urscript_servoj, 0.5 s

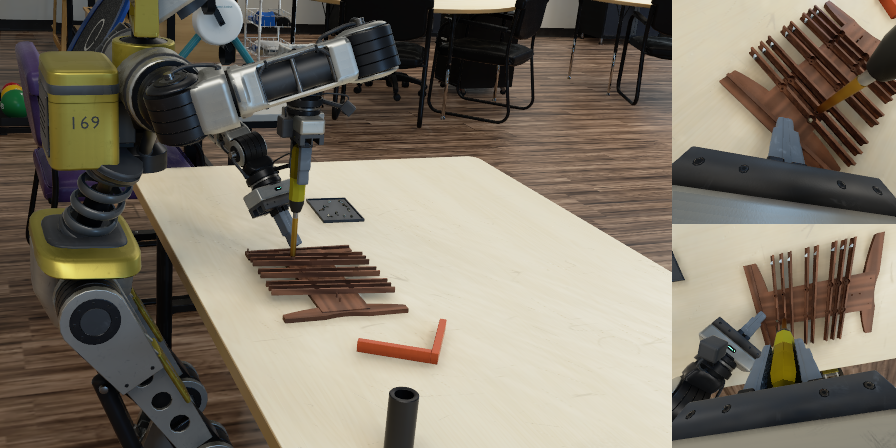R joints 109 10 -105 108 -75 74 93, 337 19 946, -1 0 -100, 0 -100 0, 31. L joints 49 55 -87 125 -140 40 19, 356 76 789, 32 -56 -77, -87 -50 0, 0. Torso joints 385. Base. Camera -263 -1587 1481, 37 86 -34, 93 -37 7
servoj([1.9074, 0.1829, -1.8368, 1.8857, -1.3111, 1.2835, 1.6178]) # right
rq_move(184) # right
servoj([0.8528, 0.9611, -1.5155, 2.1783, -2.4386, 0.7019, 0.3397]) # left
rq_move(255) # left
set_torso([0.385])
set_base([0.000, 0.000, 0.0000])

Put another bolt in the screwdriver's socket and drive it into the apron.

servoj([1.9025, 0.1785, -1.8423, 1.8832, -1.3160, 1.2825, 1.6195]) # right
rq_move(207) # right
servoj([0.8503, 0.9570, -1.5175, 2.1735, -2.4396, 0.7019, 0.3400]) # left
